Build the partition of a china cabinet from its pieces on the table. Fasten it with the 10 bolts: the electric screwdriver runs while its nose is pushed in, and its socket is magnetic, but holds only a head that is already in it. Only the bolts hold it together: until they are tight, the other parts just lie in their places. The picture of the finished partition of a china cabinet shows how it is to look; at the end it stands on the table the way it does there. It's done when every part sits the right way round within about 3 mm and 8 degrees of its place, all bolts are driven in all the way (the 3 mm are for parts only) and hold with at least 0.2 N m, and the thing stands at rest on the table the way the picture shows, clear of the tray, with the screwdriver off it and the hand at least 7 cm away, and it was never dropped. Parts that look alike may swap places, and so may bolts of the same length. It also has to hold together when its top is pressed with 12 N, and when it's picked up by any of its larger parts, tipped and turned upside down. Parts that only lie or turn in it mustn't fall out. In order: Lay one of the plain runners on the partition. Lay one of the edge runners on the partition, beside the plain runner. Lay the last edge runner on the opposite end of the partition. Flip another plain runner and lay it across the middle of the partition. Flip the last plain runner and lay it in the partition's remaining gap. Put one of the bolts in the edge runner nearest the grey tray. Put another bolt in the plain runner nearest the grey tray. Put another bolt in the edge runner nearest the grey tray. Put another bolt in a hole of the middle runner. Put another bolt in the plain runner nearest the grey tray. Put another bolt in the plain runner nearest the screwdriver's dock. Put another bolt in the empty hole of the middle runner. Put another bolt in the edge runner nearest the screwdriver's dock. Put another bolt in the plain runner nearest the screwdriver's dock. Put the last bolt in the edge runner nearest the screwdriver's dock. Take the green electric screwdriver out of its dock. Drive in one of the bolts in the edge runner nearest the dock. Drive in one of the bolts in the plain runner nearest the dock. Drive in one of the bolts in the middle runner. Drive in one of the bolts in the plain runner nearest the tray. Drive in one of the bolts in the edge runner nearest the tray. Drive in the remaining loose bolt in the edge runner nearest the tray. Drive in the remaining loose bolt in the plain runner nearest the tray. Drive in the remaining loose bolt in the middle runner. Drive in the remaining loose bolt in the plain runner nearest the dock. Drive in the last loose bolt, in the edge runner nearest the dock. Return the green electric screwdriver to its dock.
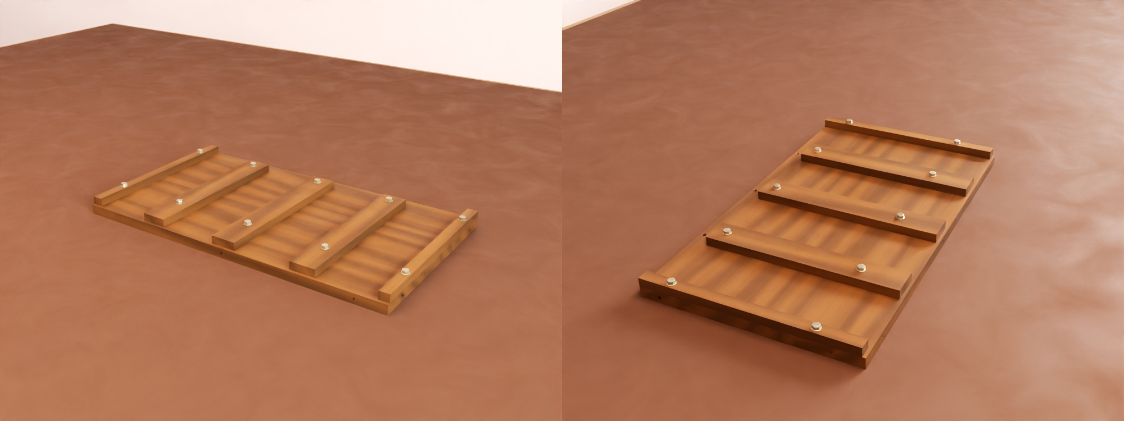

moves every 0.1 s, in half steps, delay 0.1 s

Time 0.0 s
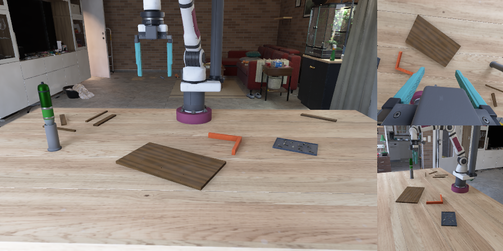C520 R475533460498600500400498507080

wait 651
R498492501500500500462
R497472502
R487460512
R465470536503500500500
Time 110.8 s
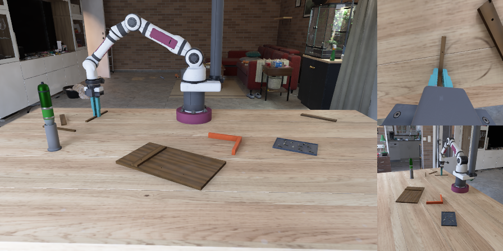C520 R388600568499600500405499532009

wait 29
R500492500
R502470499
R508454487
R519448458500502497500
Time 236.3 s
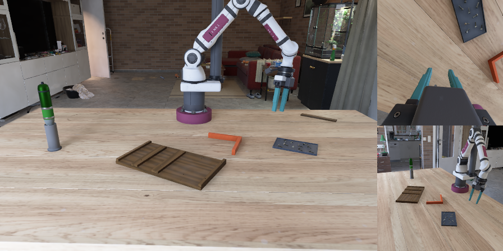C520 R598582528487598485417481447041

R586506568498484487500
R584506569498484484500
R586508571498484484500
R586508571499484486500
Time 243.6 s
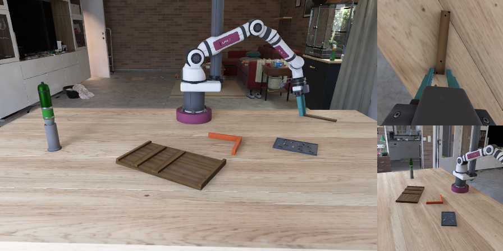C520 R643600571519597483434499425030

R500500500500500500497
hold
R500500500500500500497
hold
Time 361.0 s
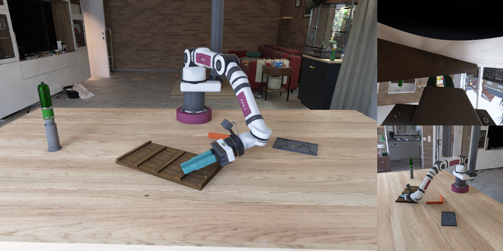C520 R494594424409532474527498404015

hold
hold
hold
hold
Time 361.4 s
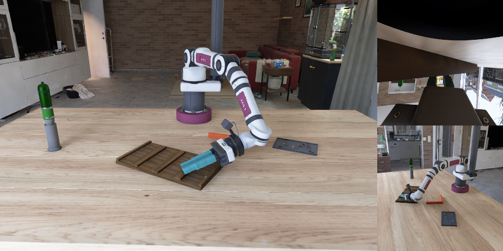C520 R494594424409532474527498404015

hold
hold
hold
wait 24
R502486499
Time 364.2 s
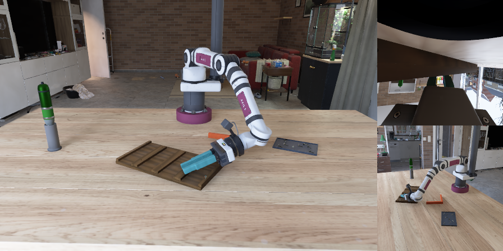C520 R494594424409532474527498404015

R504464499499500498497
R526452508500498493507
R553448520500498483500
R574456532498500474500
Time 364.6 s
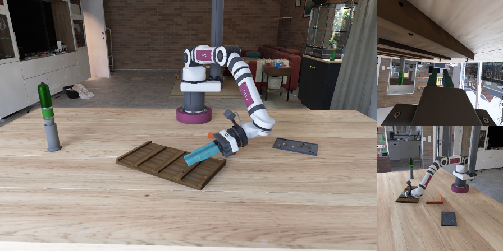C520 R498586425411536472528496404012

R588470537497500470500
R591482542495502466500
R591488542495504464500
R587494543495506464500
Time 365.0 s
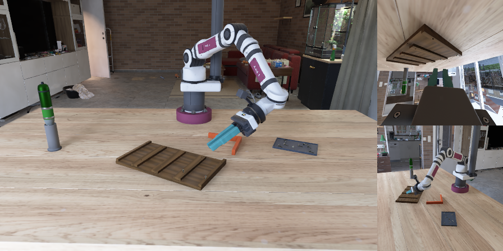C520 R517580433421554470527486405012

R583496541495508464500
R577500540495510464500
R572502536495510464500
R572502536495512464500
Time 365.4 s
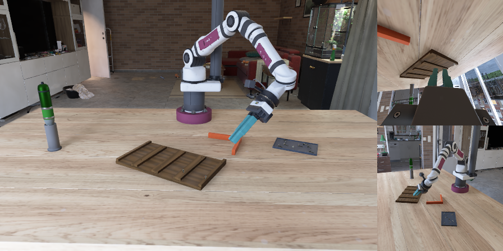C520 R534580442436571471517476404012

R571502534495514464500
R570502533496514465500
R570504533499516466500
R572504533499516466500
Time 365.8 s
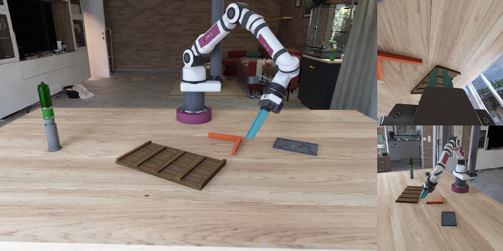C520 R548580449453584473501470405012

R574506535499518466500
R572506536501518464500
R572508536502518466500
R571510534503520468500
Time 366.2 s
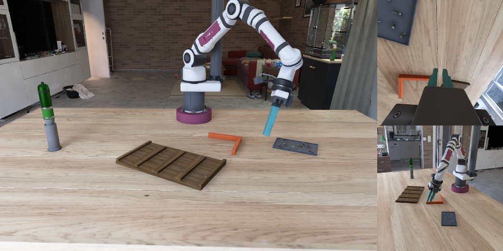C520 R564581457472593477482472406012

R571512534503522468500
R572512536503522468500
R574514535504522469500
R573516538507522470500
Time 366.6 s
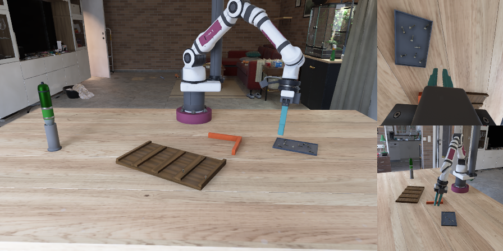C520 R579584465490598482462479410012

R572518539508522471500
R568520537508520474500
R562524533508520477500
R549530528507516482500
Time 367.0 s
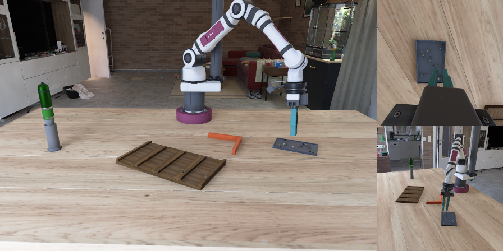C520 R594588473506599487445493417012

R533536520503510488500
R518534511501506492500
R509530506
R502518503
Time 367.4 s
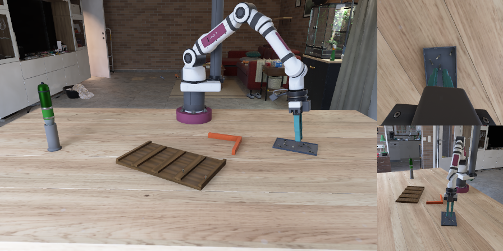C520 R600595477513598489439499421012

R500508500
hold
hold
hold
hold
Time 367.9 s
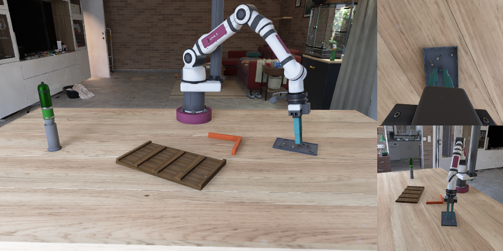C520 R600596477513598489439499421012

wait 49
R500502500
R500510500
R498518501
R497518500
R499514498
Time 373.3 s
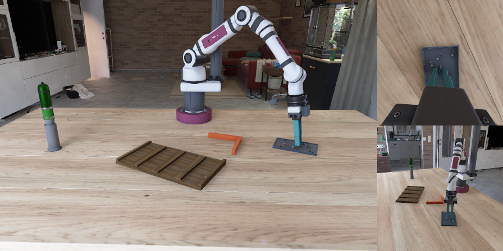C520 R600599477513598489439499421012

hold
R500504500500500500497
hold
hold
R500504500500500500497
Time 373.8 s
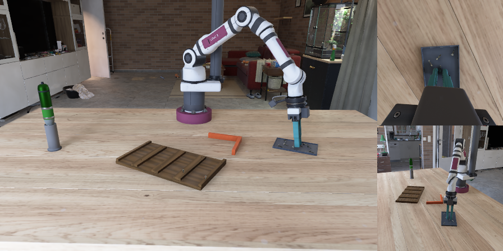C520 R600600477513598489439499421009

hold
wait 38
R500502500500500500497
R499486498500500500504
R498464497501498502500
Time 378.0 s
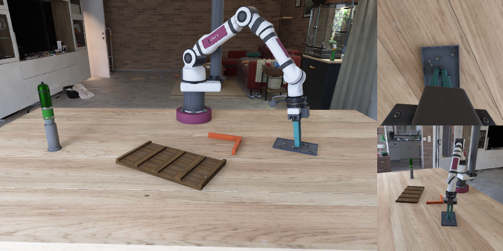C520 R600600477513598489439499421006

R482448489499492508500
R460444477498484517500
R446456471498478524500
R440472467496474528500
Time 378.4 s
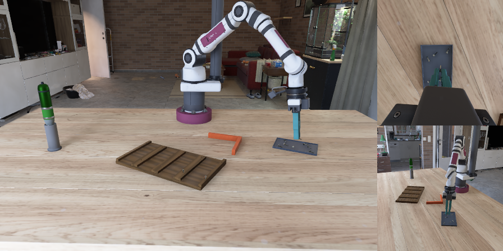C520 R595590474509599489445495417006

R439482468497474530500
R441486472497476530500
R444488475498476531500
R445488474498476531500
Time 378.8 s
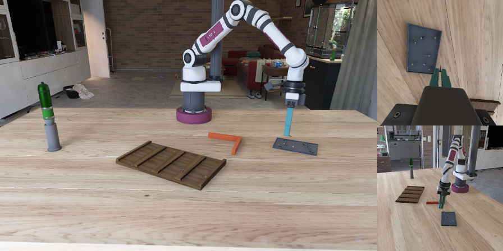C520 R583585468491599487463485408006

R445490474500478533500
R446490475500480533500
R448490474500480533500
R448492474501482534500
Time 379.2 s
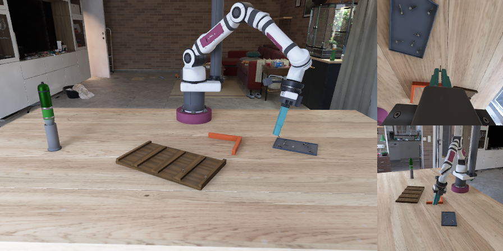C520 R572583463474595484481479404006

R448494474504482535500
R448494474504482535500
R448494474504484535500
R448496474503488538500
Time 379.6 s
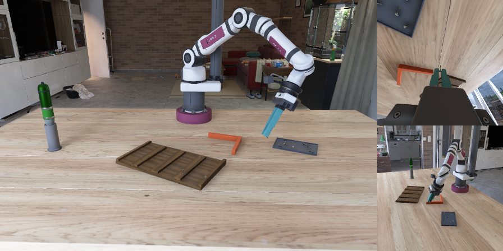C520 R560581456452586481502479402006

R448498474504488539500
R446498475506490538500
R445502474505492536500
R444504472505494536500
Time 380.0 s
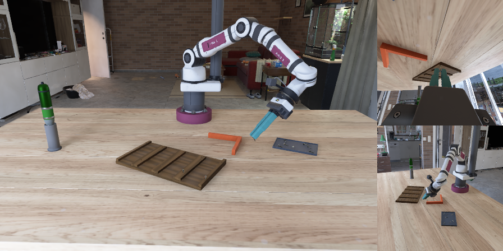C520 R549580451432571479515485402006

R444504472506496538500
R441506472504500539500
R440510473502502536500
R442512476501504532500
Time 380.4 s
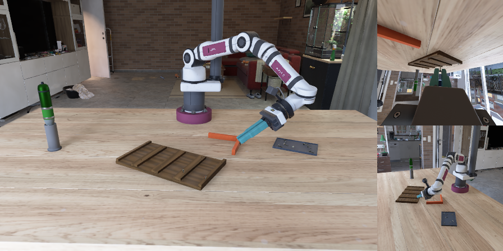C520 R536581444416551480520494402006

R450520480499506526500
R461528484499506518500
R476532491498504511500
R490532497
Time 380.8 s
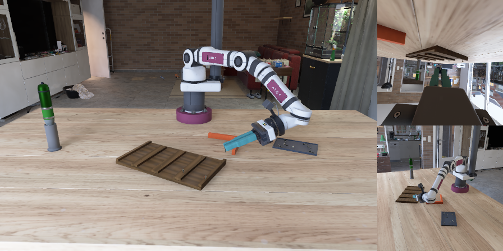C520 R526585440407534484516498401006

R497526500
R500518500
hold
R500504500
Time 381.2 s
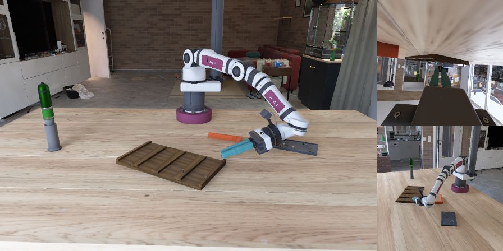C520 R525590440406532485515498401006

hold
R500500500
hold
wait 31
R499502498
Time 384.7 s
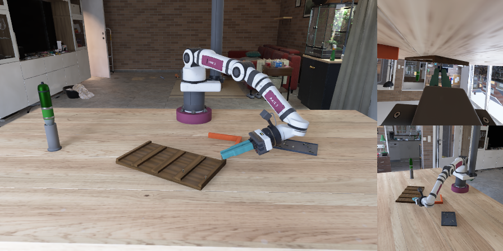C520 R525591440407532485515498401006

R499506498
R499506498
R500506497
R500506500
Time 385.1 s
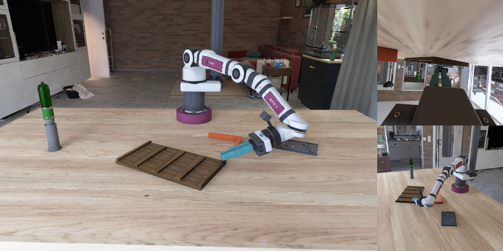C520 R524592439407532485515498401006

R500506500
hold
hold
hold
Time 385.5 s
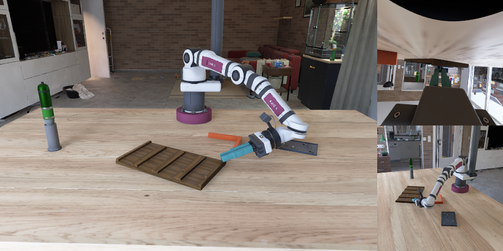C520 R524593439407532485515498401006

hold
hold
hold
hold
hold
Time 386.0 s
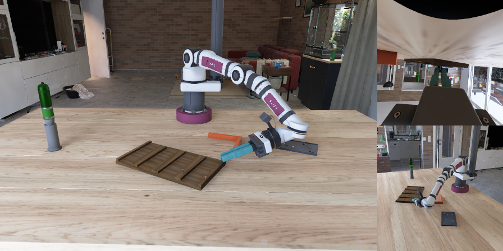C520 R524593439407532485515498401006

hold
hold
hold
hold
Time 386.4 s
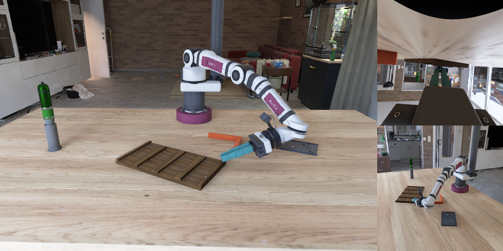C520 R524593439407532485515498401006

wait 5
R500504500
R500506500
R499504498
R499504498
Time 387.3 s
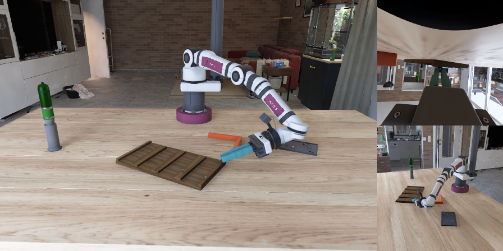C520 R524593439407532485515498401006

hold
R500502500500500500514
R500500500500500500509
hold
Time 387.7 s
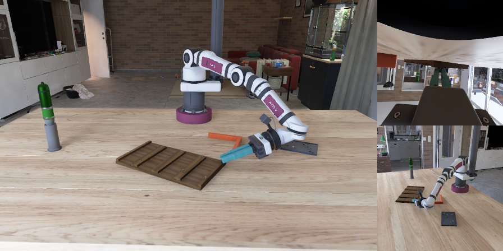C520 R524594439407532485515498401012

hold
hold
hold
hold
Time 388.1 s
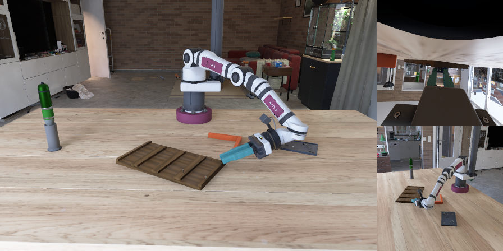C520 R524594439407532485515498401015

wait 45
R500490500
R501470502
R511454504505498496497
R524450509516494491507
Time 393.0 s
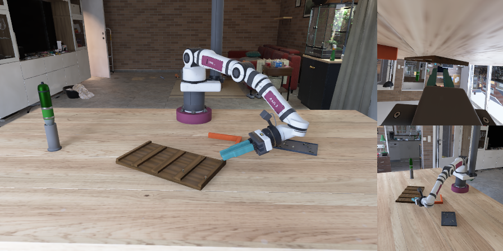C520 R525589439407533484516498401015

R536458515524490485500
R542474519527490482500
R543486520528490481500
R543492520527488480500
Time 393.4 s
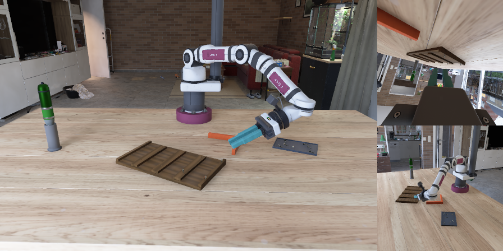C520 R531582442411543484523510403012

R544496522526488478500
R545498524526488478500
R545500524525488476500
R546500521524486475500
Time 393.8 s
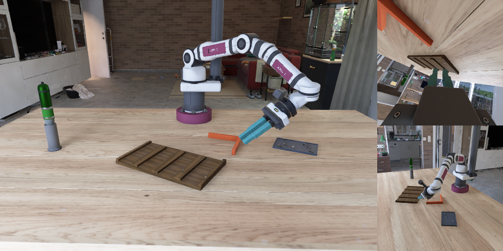C520 R541581446421559486535525410012

R546500521524486475500
R546500521524486475500
R544502522521486474500
R544502519520486473500
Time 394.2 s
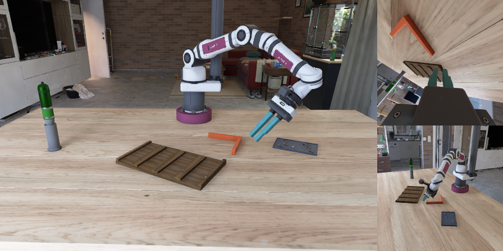C520 R551581451436576490551533421012

R546502521520486473500
R547502522520486473500
R548502521520484473500
R550502523518484471500
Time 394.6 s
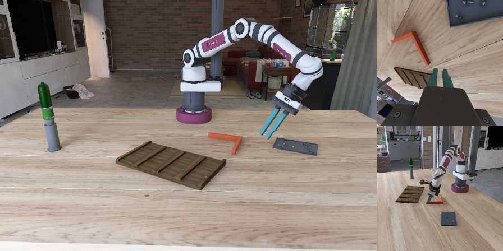C520 R561581456453588496566532432012

R550506523517484470500
R550508523516486471500
R551508524516486471500
R556508525514484469500
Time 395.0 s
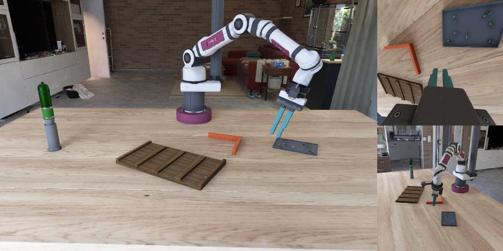C520 R570583460470595502578526443012

R556510525513484468500
R555514526512486469500
R552516523511488472500
R550520523510488473500
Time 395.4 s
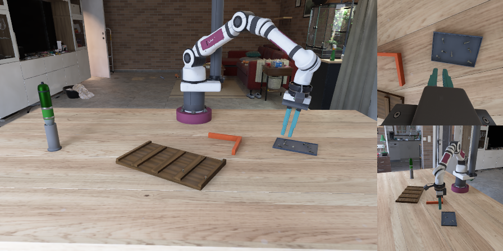C520 R584586466493599510589511456012

R542526519508490477500
R529536516505494484500
R516540511503496490500
R506534505
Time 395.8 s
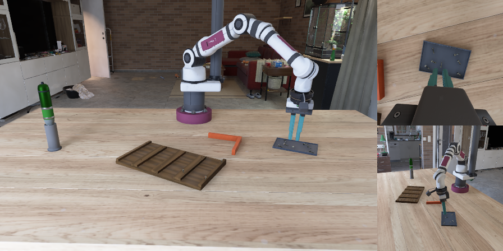C520 R592592470506599515593500462012

R503524500
hold
R500502500
hold
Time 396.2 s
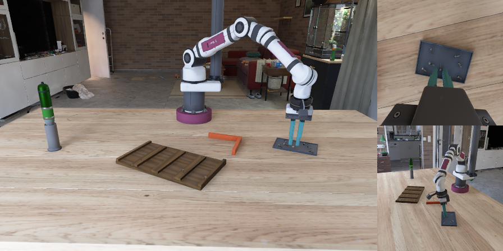C520 R592596471507599515593499463012

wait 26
R500502500
R500508500
R501516502502498499500
R501518502
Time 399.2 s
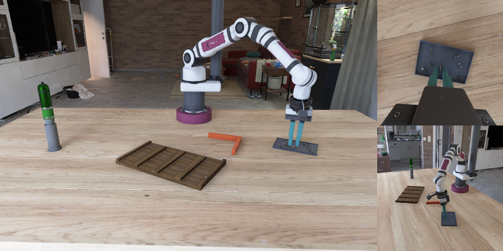C520 R592597471507599515593499463012

R498514501
R500508500
hold
hold
R500504500498500501497
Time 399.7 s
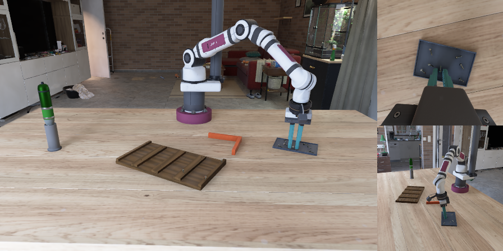C520 R592600471507598516593499463012

hold
hold
R498502501500500500497
hold
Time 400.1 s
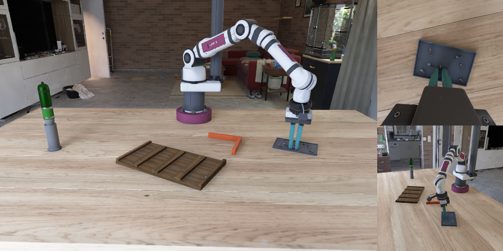C520 R592600471507599515593499463009

hold
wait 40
R500498500500500500497
R499478498
R491456494500502503500
